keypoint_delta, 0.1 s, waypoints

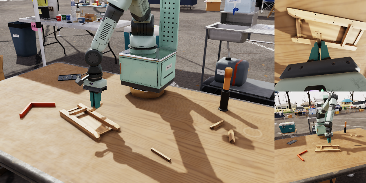R -188 525 1053, -2 100 -5, -89 0 45, 11. Camera 616, 0 40 92, 100 0 0

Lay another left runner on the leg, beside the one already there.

R458524504486499496504499505
